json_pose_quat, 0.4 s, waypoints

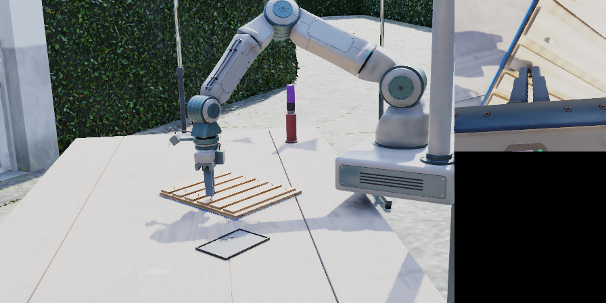R 473 345 41, -2 -1 -100, 37 -93 0, 6. Base. Camera -453 1705 574, 52 -82 -25, -85 -53 -4
{"arm": {"position": [0.473, 0.345, 0.041], "rotation": [0.003, 0.982, 0.187, -0.011], "gripper": 0.006}, "base": [0.000, 0.000, 0.000]}

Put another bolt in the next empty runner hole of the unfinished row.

{"arm": {"position": [0.471, 0.346, 0.037], "rotation": [0.011, 0.980, 0.187, -0.063], "gripper": 0.000}, "base": [0.000, 0.000, 0.001]}
